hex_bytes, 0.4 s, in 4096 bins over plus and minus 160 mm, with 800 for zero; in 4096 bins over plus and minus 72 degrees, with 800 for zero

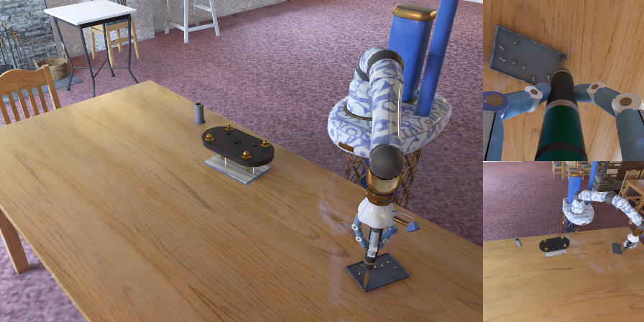R 324 779 817, 2 100 0, -96 2 -28, 22, tips 0 -23 146, 17 9 146, -13 7 146. Base. Camera 933, 0 54 84, 100 0 0

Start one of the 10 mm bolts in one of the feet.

79F7F07837DB8837FDF3880080F7F4812809820800800800800800800
